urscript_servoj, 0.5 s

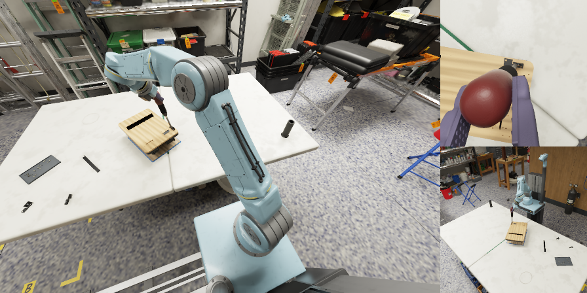R joints -18 37 21 71 -71 89 -119, 639 216 297, 35 -38 -86, -66 -75 6, 34. Torso joints 453. Base. Camera 11 159 674, 59 -21 -78, -34 -94 0
servoj([-0.3138, 0.6374, 0.3618, 1.2335, -1.2430, 1.5582, -2.0822])
rq_move(135)
set_torso([0.453])
set_base([0.000, 0.000, 0.0000])

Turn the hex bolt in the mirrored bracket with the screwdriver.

servoj([-0.3076, 0.6391, 0.3692, 1.2321, -1.2288, 1.5592, -2.0887])
rq_move(167)
